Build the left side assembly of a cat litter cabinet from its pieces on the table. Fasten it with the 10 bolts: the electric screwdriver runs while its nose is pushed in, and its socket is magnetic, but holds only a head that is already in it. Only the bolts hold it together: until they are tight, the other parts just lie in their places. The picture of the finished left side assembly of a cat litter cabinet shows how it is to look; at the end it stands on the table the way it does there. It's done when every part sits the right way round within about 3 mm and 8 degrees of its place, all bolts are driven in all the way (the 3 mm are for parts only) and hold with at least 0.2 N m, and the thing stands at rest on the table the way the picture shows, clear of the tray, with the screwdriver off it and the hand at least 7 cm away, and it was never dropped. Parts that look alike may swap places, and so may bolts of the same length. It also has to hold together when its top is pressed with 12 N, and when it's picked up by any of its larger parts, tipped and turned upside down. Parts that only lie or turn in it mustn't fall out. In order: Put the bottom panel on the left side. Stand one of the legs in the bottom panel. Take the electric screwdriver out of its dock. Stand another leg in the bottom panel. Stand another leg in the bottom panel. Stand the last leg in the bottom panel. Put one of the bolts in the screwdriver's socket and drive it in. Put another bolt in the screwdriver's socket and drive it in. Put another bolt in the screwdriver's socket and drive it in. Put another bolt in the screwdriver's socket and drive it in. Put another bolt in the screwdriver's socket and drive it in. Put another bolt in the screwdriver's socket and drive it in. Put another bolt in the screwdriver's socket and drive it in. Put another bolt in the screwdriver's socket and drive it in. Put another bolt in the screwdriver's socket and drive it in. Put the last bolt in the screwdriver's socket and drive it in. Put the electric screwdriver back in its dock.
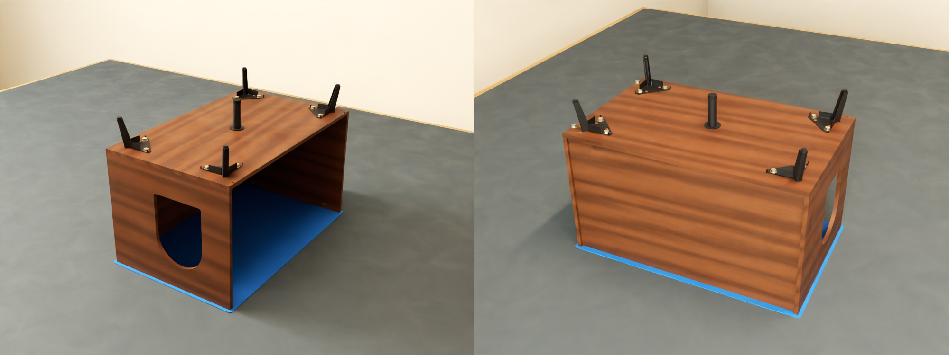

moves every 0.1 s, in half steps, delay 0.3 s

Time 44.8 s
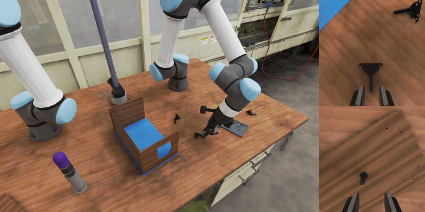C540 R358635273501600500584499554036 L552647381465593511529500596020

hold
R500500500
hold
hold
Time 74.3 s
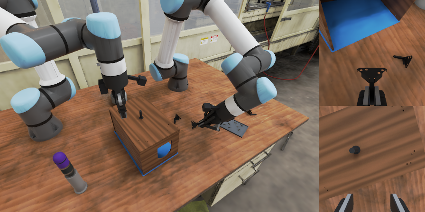C540 R460595358501600501536500407052 L543630378443578526498467594005

R428494425499462502500 L486474492532480509500
R426496424499462502500 L485476489533480508500
R425498426499462502500 L484478491533480508500
R427504427499464502500 L484478491533482508500
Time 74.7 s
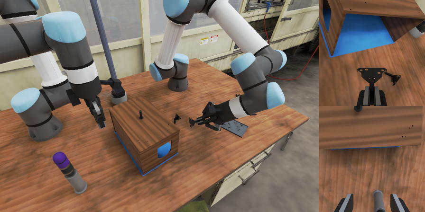C540 R444592342501600501561500421052 L540624377434568532486447583005

R434512431499466502500 L486480492534482509500
R448524446499472502500 L486480492534482509500
R465534465499482502500 L486482492533482508500
R482544483499492502500 L484482491534484506500
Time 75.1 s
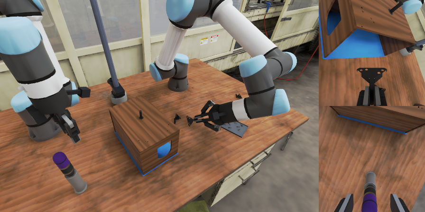C540 R428592327501600501581500441052 L537618375426556537478427565005

R497548494497498501500 L486482492536484505500
R500550500 L487482490536486505500
R500546500 L487484490534486506500
R500540500 L486486492535486504500
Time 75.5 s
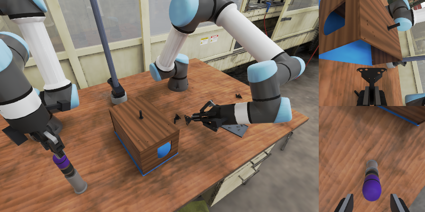C540 R421600320500600501587500451052 L533614373419543540474413541005

R502532501 L486486492536486505500
R502518501 L486488492536488505500
L486488492536488505500
L486488492536490502500
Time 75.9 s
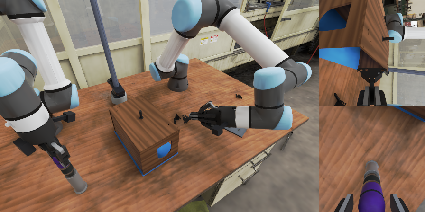C540 R421610320500600500587500451052 L530611371414530540473405513005

L487488490536490502500
L486488492537490503500
L488490493537492503500
L488490493537492503500
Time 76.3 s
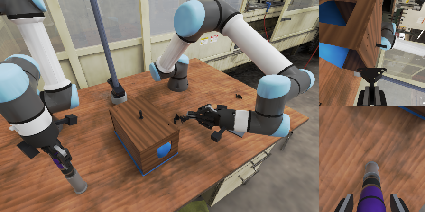C540 R421611320500600500587500451052 L527608369410518540474405485005

L487492490537492503500
L487494490536494502500
L486494492536494502500
L486494492537494503500
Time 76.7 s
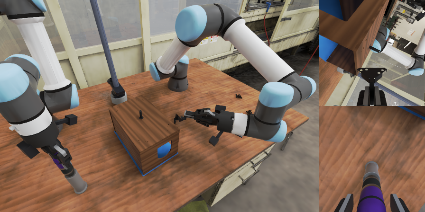C540 R421611320500600500587500451052 L524606367407505537478413457005

L489494491537496503500
L489494491538496502500
L489496491538496502500
L486498492537496503500
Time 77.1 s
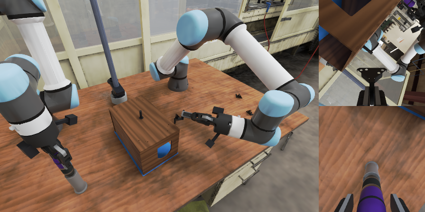C540 R421611320500600500587500451052 L521604365406494533481428433005

L487500490537498503500
L489502491537498503500
L489502491538498502500
L487504490538498502500
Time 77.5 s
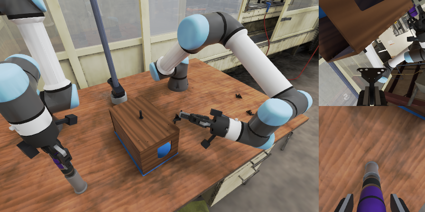C540 R421611320500600500587500451052 L519603363405485527484449415005

L487506490537500503500
L488510493535500504500
L490514494533500503500
L491518495527500502500
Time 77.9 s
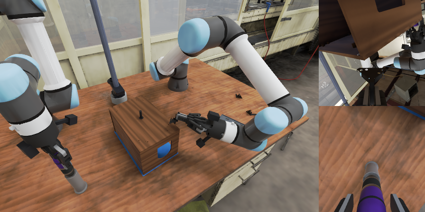C540 R421611320500600500587500450052 L516604361405476521485476404005

L493522496518502501500
L497522498509500501500
L500522500
L502514501500500500500
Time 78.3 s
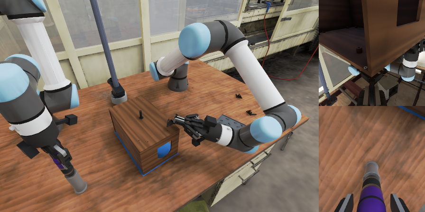C540 R421611320500600500587500451052 L514607360406470515485498401005

hold
hold
hold
hold
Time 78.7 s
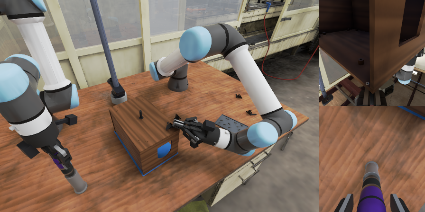C540 R421611320500600500587500450052 L514611360406470515485500401005

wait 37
R500500500500500500460
R500500500500500500460
R500500500500500500460
R500502500500500500490
